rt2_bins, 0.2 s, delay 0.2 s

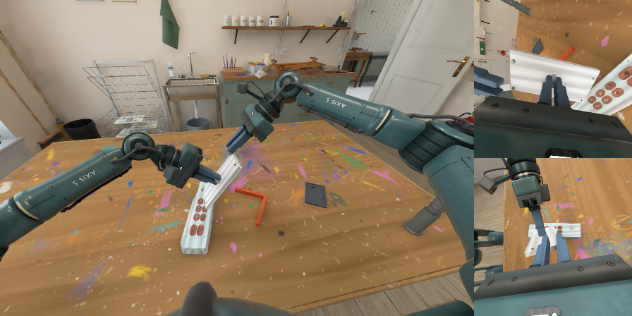R 510 -73 1028, 0 69 -72, 100 1 0, 14. L 472 -17 948, 0 -79 -62, -12 61 -78, 6. Base. Camera 115 -16 1283, 79 -14 -60, -18 -98 0

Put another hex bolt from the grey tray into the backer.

0 129 112 125 113 150 99 204 128 128 128 128 166 157 255 128 128 128
